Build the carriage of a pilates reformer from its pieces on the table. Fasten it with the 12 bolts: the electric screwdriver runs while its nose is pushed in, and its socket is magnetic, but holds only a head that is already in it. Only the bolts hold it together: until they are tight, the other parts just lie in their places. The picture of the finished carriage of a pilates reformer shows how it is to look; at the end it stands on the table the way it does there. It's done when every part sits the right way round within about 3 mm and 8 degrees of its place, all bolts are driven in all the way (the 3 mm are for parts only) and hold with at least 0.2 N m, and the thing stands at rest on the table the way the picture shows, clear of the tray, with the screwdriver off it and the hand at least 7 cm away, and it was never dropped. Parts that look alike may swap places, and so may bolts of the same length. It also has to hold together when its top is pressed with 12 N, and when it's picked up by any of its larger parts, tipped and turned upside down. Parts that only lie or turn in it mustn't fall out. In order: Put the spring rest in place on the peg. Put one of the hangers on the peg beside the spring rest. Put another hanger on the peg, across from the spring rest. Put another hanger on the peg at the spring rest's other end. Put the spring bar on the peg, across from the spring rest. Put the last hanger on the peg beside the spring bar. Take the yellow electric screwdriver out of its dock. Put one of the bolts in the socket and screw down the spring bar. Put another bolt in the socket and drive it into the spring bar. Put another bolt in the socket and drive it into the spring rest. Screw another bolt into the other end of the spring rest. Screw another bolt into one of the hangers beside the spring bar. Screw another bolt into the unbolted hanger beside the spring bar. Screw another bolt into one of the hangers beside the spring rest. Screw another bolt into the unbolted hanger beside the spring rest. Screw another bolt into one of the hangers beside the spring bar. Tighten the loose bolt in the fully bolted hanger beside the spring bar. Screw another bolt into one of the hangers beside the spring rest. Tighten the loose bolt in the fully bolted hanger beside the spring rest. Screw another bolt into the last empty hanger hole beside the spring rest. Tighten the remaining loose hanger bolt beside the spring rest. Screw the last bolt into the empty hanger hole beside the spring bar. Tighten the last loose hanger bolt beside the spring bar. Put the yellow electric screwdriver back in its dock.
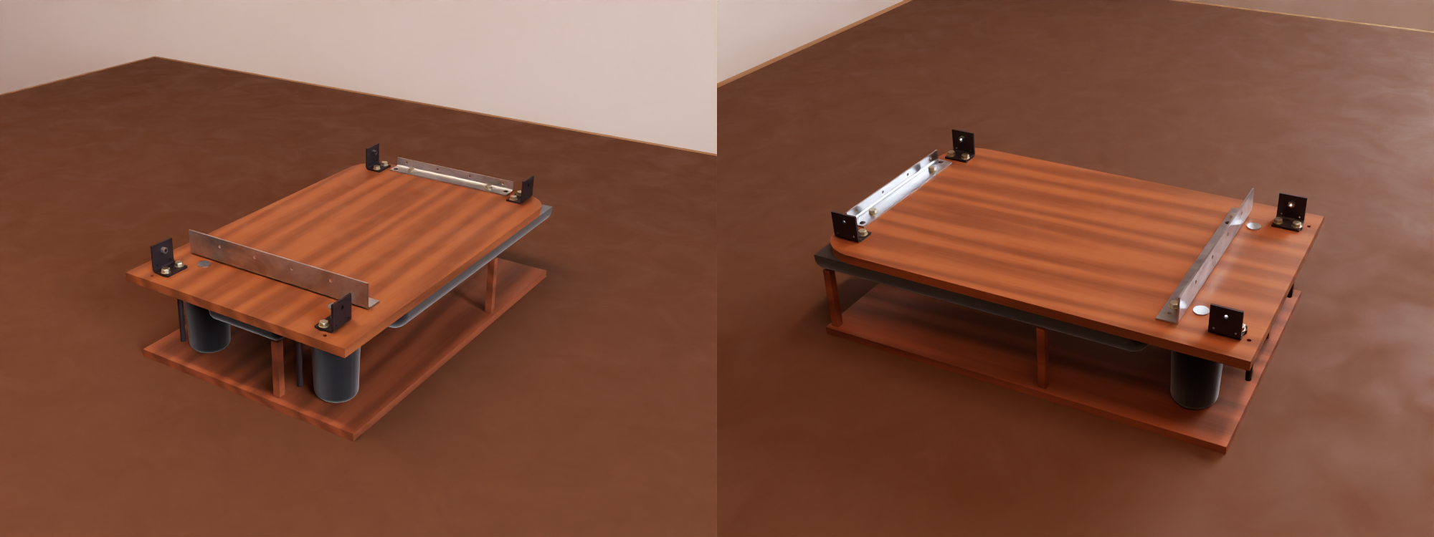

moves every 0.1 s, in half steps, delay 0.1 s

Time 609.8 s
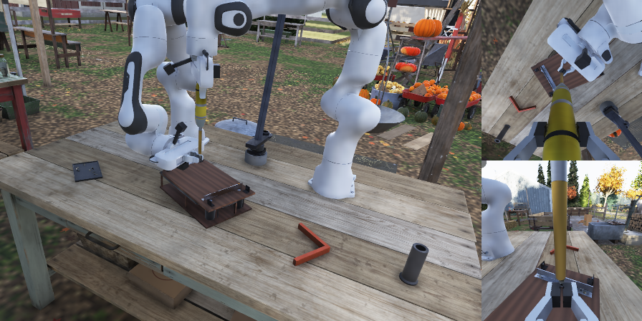C526 R476620495589500454454500411002e428514574 L475568496501600499475501597034e588501532

R500492500
R500492500500500500509
R500492500
R500494500497500500509
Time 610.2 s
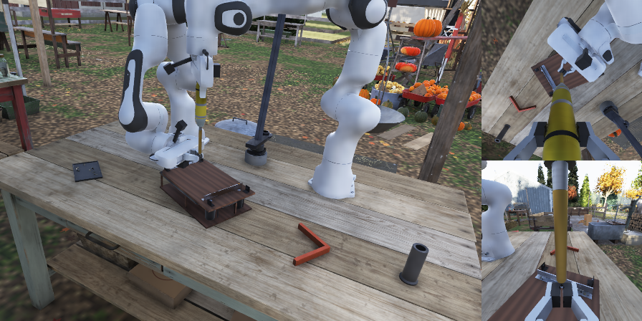C526 R476619495589500454454500411003e429513575 L475567496501600499475501597034e588501532

hold
R502498499
hold
R500498500500500500490
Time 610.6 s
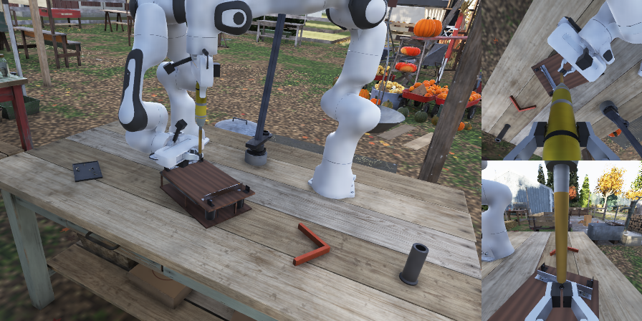C526 R476618495589500454454499411003e429513575 L475567496502600499475501597034e588501532

R498500501
R496504501
hold
R498502501
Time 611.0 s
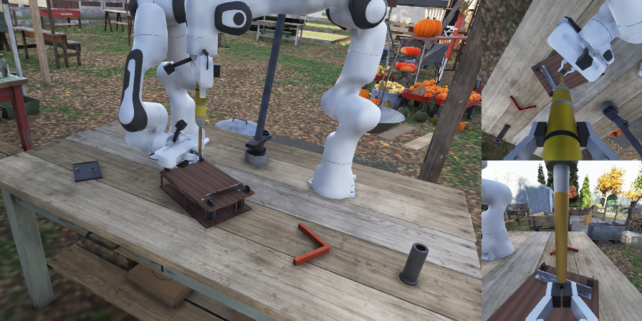C526 R476619495589500454454499411002e429513575 L475568496501600499475501597034e588501532

R501498502
R500496500
R498494501
R498492501
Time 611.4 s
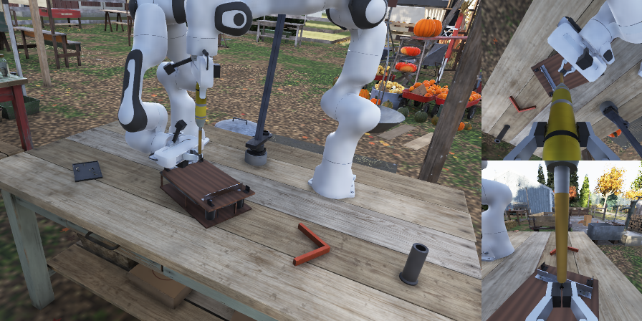C526 R476619495589500454454499411002e429513575 L475568496501600499475501597034e588501532

R500488500
R500488500
R500490500
R500494500
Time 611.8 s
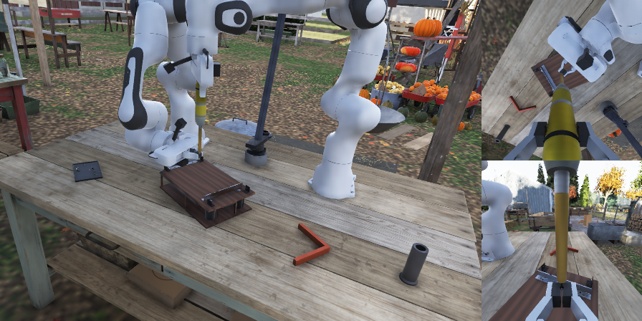C526 R475617495589500454454499411002e429512576 L475567496501600499475501597034e589501532

hold
hold
R500500500
R500502500
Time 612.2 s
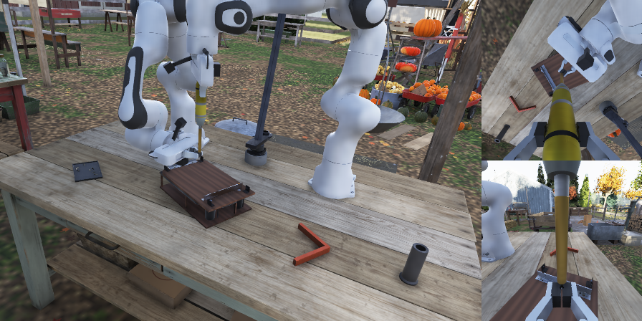C526 R475617495589500454454499411002e429512577 L475567496501600499475501597034e589501532

R500502500
hold
hold
hold
hold
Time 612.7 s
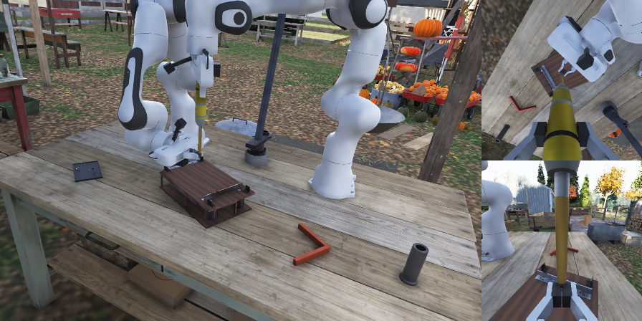C526 R475618495589500454454499411001e429512576 L475567496501600499475501597034e589501532

hold
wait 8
R500500500
R502502499502500499514
R502502499502500499508
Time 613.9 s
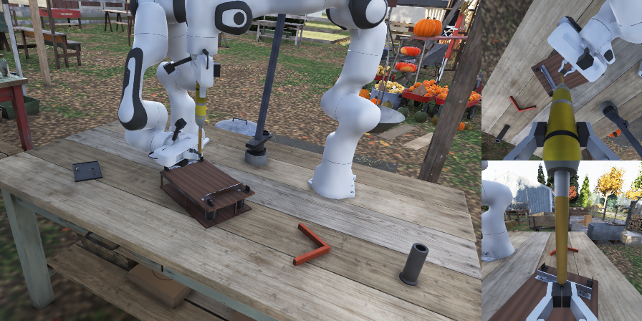C526 R475618495589500454454499411001e429512576 L475567496501600499475501597034e589501532

R501500502
hold
R497500503
R490502503 L500498500
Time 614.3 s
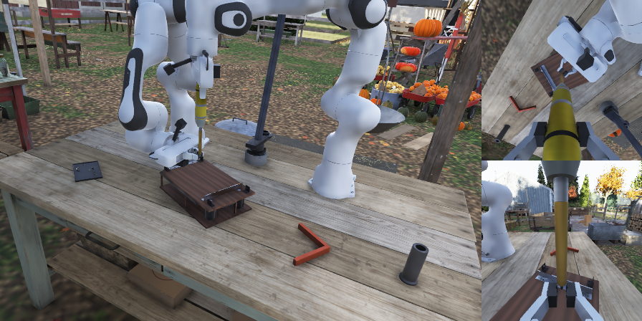C526 R476618495589500454454500411010e429512576 L475568496501600499475501597034e588501532

R481504508
R472510513
R470512514 L502496499
R482508509
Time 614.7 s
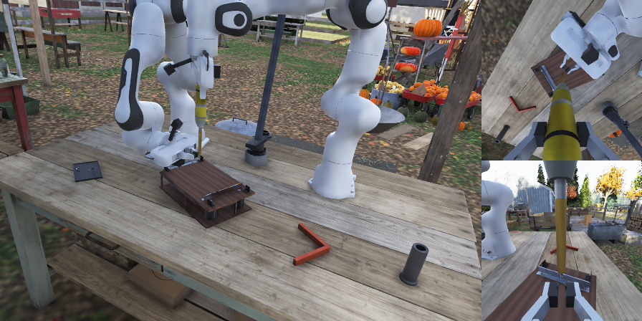C526 R471619497589500454454500411008e428512576 L475568496501600499475501597034e589501532

R495502504
hold
R500500500
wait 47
R494500502500500503500
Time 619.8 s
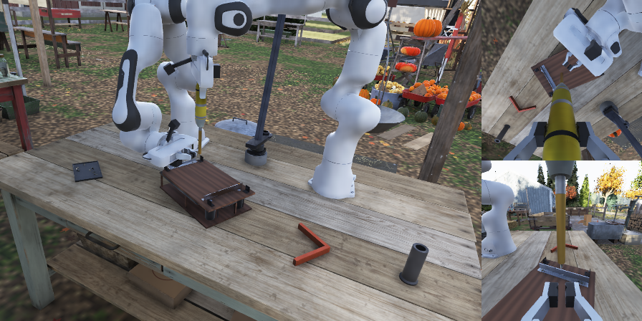C526 R470620498589500454454500411008e427513576 L475568496501600499475501597034e588501532

R482500509502500506500
R466500515506500513500
R452504521515498529500
R439508526521498542500 L503498500
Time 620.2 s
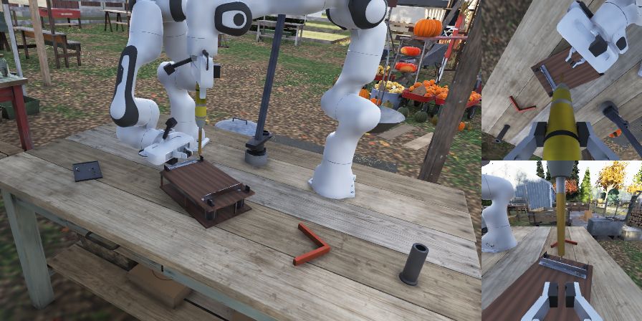C526 R465620500589508454454499411008e427511579 L475568496501600499475501597034e588501532

R430512531520498550500 L510496500
R420514531521498555500 L517498496
R417514531521496555500 L526498494
R417514531518496555500 L536498494
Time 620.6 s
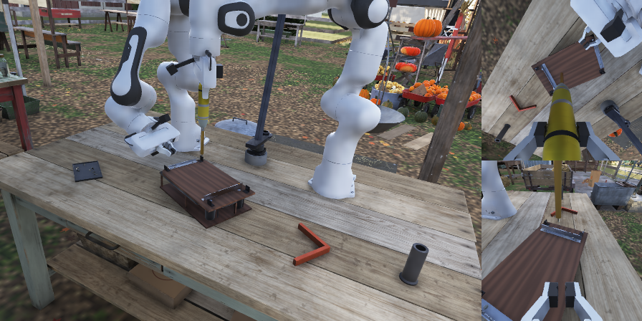C526 R449622506580545460456497410008e433504592 L478568495501600499475501597034e590500532

R416518532514494553500 L546498494
R413518532513490551500 L552500491
R411520533515486550500 L558502489
R411522533513484548500 L562504488
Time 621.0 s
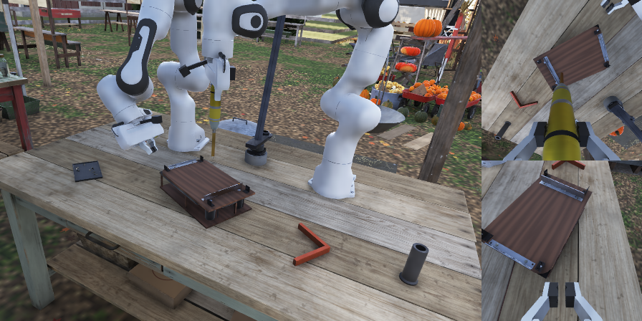C526 R431626513560574470464491407008e437502599 L488568494501600499475501597034e598499535

R410524532509482546500 L562508488
R409524530508480545500 L561512489
R407524531508476542500 L562514491
R407526531507472538500 L562518491e549506509
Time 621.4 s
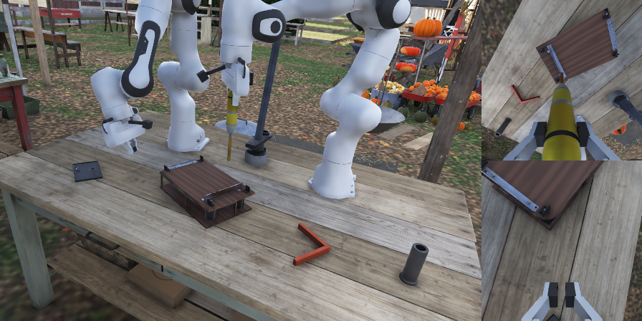C526 R412631520536592482480488403008e436501601 L501571492501600499475501597034e608499539

R407526531508470535500 L559524491
R409526530506466533500 L554532490
R410528529505462529500 L545540495
R413532529505458525500 L532548498
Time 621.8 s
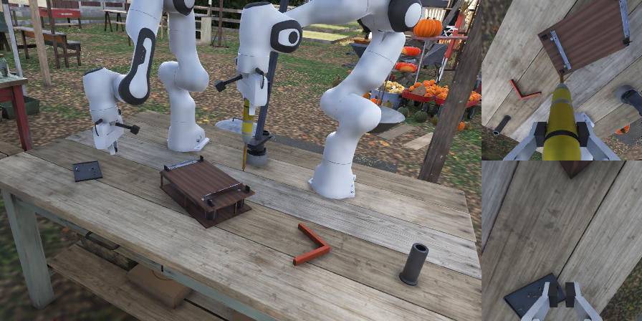C526 R393636526516598492507491401008e431503598 L513577490501600499475501597034e618501541

R417536531505456522500 L516552500
R420540531504452517500 L504548502
R426546526503448513500 L501540502
R437552520503448510500 L500530500
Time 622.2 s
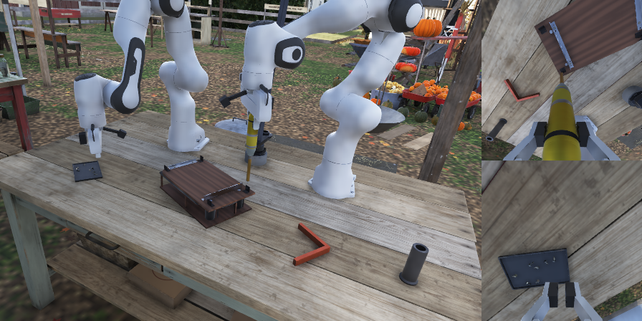C526 R375643532504600498540497409008e423506593 L516588490501600499475501597034e618501542

R454560514502452506500 L500522500
R472560510501464504500 L500514500
R489552506500482503500
R500536500
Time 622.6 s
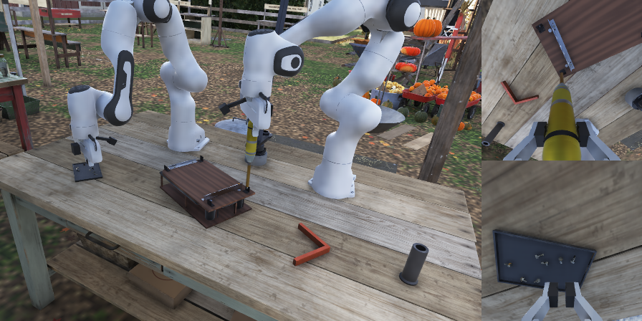C526 R367655535500600500566500425008e413512585 L516592490501600499475501597034e616500541

R503518500
R500506500
hold
hold
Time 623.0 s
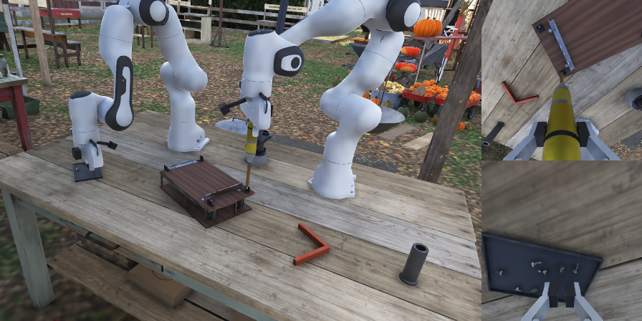C526 R367658535500600500567500425008e410515582 L516592490501600499475501597034e616500541

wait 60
R500502500
R500510500 L500502497
R500518500 L499504496
R498522501 L499506496
R498518501 L499506498
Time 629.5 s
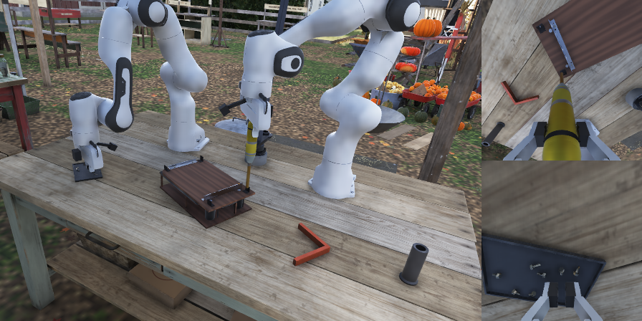C526 R367660535500600500567500425008e409516581 L516593490501600499475501597034e616500541

R498512501 L502506499
R500508500 L500504500
hold
L500500500
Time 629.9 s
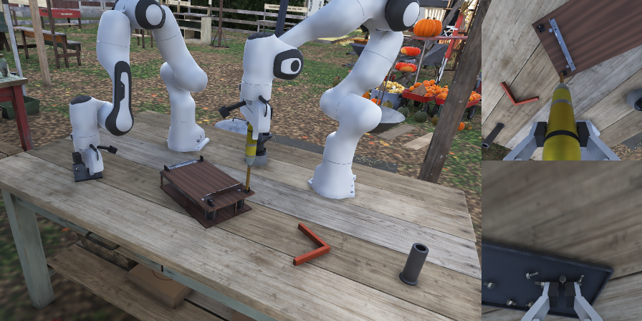C526 R366663535500600500567500425008e407518579 L516595489501600499475501597034e615500540

hold
R500500500500500500492
L500500500
hold
hold
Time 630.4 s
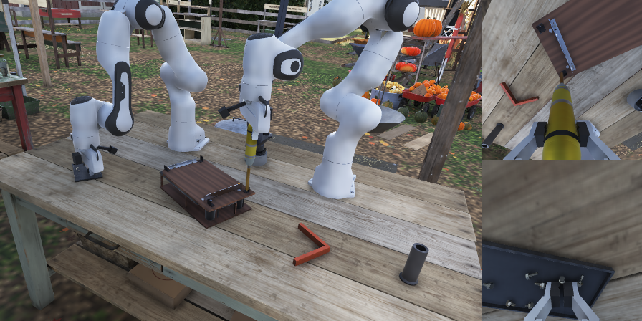C526 R366663535500600500567500425002e407518579 L516595489501600499475501597034e615500540

hold
hold
L500500500
hold
hold
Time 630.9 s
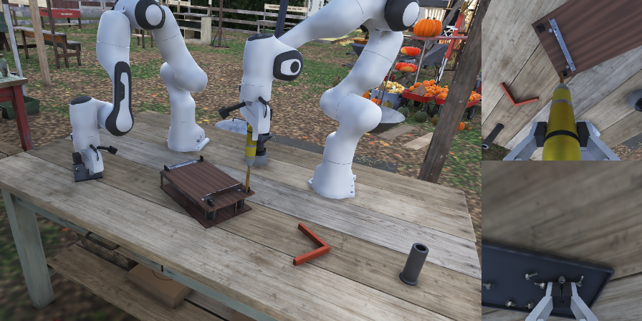C526 R366663535500600500567500425002e407518579 L516595489501600499475501597034e615500540

hold
L500500500
L501502502
hold
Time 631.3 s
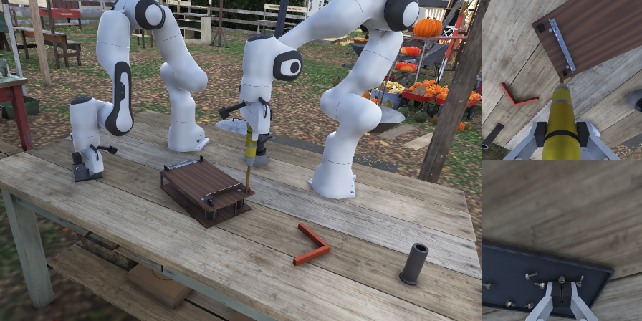C526 R366663535500600500567500425002e407518579 L516596489501600499475501597034e614500540

hold
hold
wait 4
L499500498
L500502500
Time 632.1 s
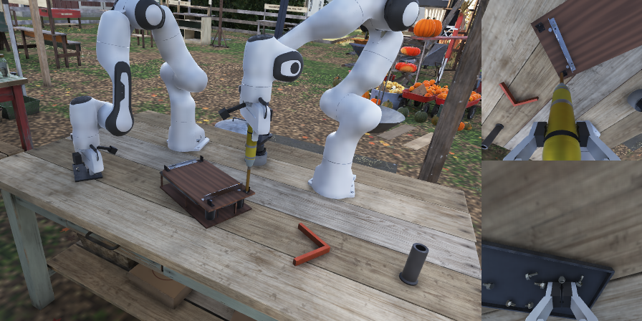C526 R366663535500600500567500425002e407518579 L516596490501600499475501597034e614500540

L502502499
hold
hold
hold
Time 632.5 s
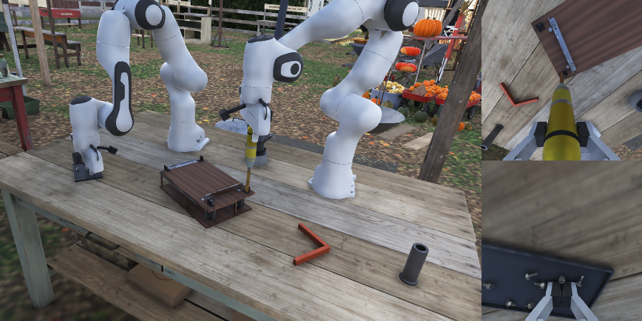C526 R367663535500600500567500425002e407518579 L516597489501600499475501597034e614500540

hold
L500500500
L499500498
hold
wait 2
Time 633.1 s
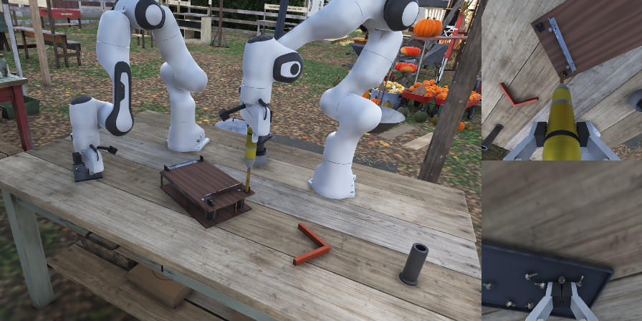C526 R366663535500600500567500425002e407518579 L516597489502600500475501597034e614500540

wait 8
L500500500
L500502500
L500506500
L500510500
L500510500
L500508500
hold
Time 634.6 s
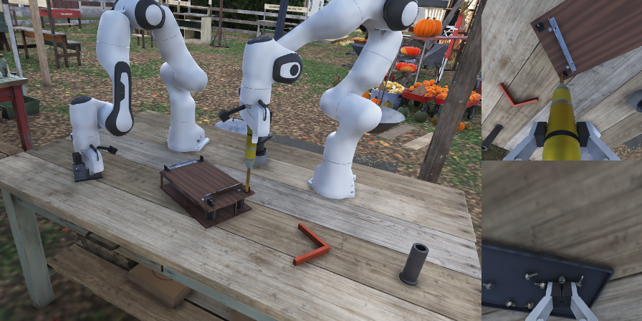C526 R367663535500600500567500425002e407518579 L516597489502600500475501597034e613500539

L501508502
hold
hold
hold
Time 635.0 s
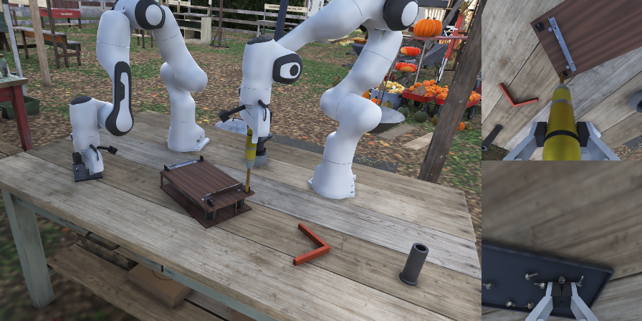C526 R366663535500600500567500425002e407518579 L516598489502600499475501597034e613500539

hold
hold
L500502500500498500500
L500498500500492500500
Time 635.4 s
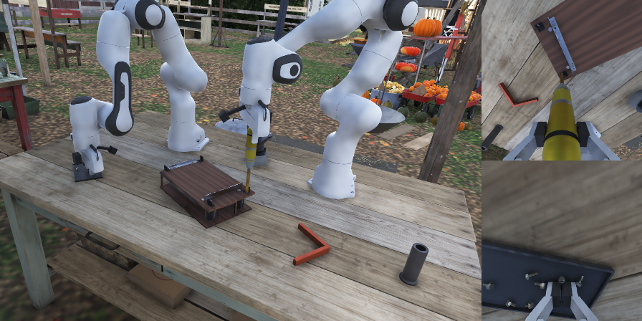C526 R366663535500600500567500425002e407518579 L516597489502600499475501597034e613500540

L500496500500490500500
hold
hold
hold
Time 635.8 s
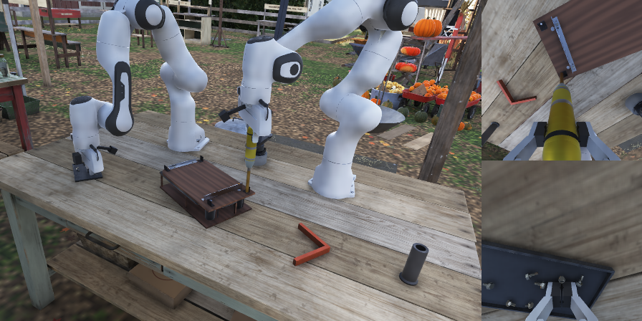C526 R366663535500600500567500425002e407518579 L516597489502600500470501595034e613500540

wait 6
L500494500
L500486500
L500484500
hold
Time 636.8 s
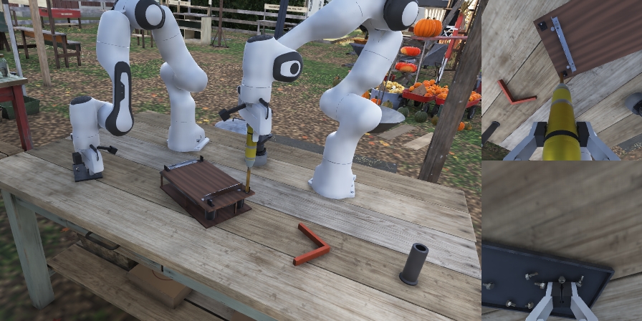C526 R366663535500600500567500425002e407518579 L516596489502600499470501596034e614500540

hold
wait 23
R500496500 L500496500
R500482500 L500488500
R502466499500502500500 L500480500
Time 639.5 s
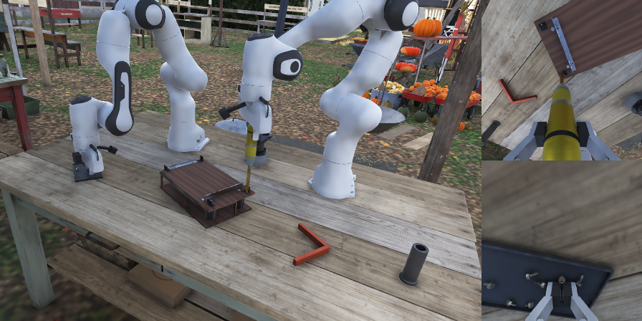C526 R367663535500600500567500425002e407518580 L516595489502600500470501595034e614500540

R509448498500516500500 L500470500
R521440494500532497500 L501462502
R540440486499544496500 L501452502
R559448481498552491500 L498446501
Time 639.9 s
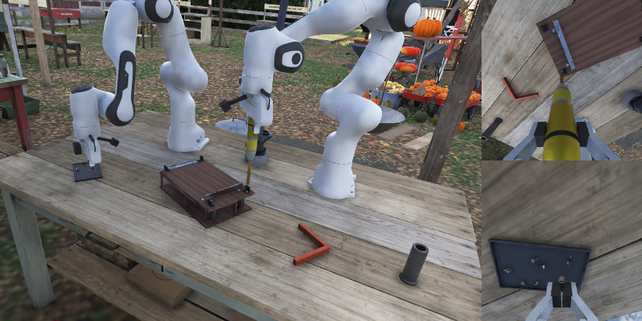C526 R369652534501600499554499416002e414512585 L516588490502600499470501595034e617501542

R571454473497552487500 L487440500
R575460472497548484500 L476440502500502500500
R581464473496542480500 L461448506
R585466472494540477500 L448458509500502500500
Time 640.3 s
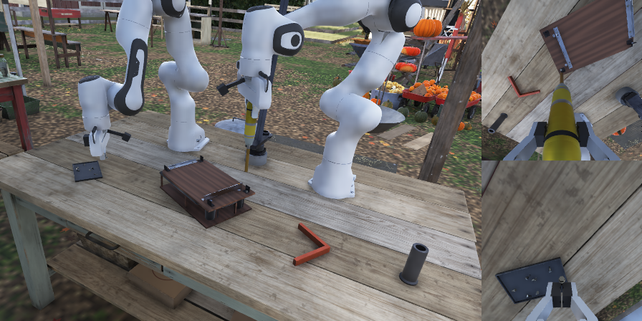C526 R385643529509599495518494402002e424506591 L513576490502600499471501596034e618501542

R589470470494538474500 L438468509500502500500
R590474468496534470500 L435474509500504500500
R590474468495530465500 L435480512
R592474467493526462500 L435482512
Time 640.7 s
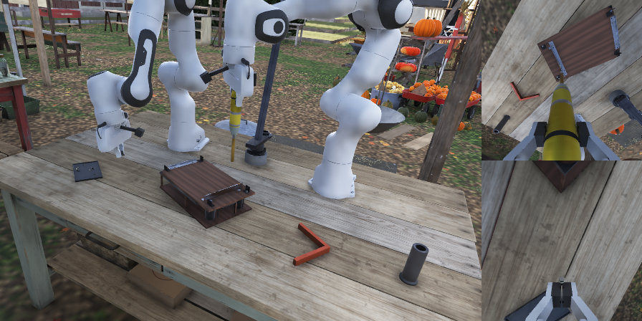C526 R403636523526596487489489401002e431503596 L500570492502600499473501596034e610500539

R593476466491524461500 L433486513498502501500
R592478464492522458500 L436490513
R592480464489518455500 L440494512501502502500
R590480468488514453500 L445496508501502502500
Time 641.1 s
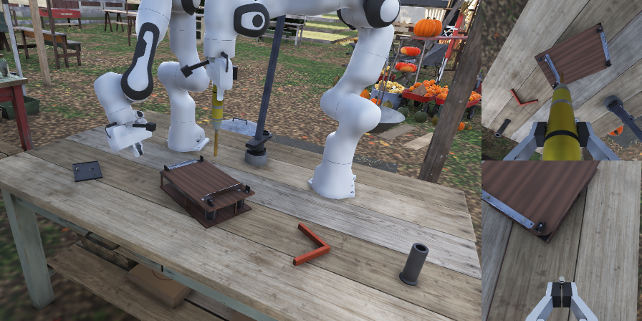C526 R425631515551582474467490406002e436502598 L485568494502600499474501597034e596499535

R591482470487510452500 L454498506
R590482471485510450500 L462498507500502500500
R587482471483508447500 L473496504
R581480470483504447500 L483498504
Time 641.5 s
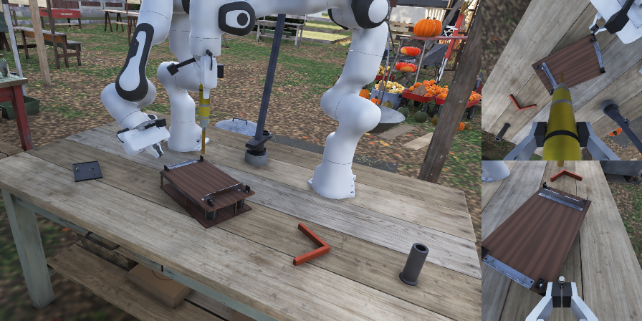C526 R442627510571561463458494409002e435503595 L477568496502600499475501597034e590500533

R576482470481502448500 L491496502
R571484471481502451500
R563488472481502454500
R552490476482502458500
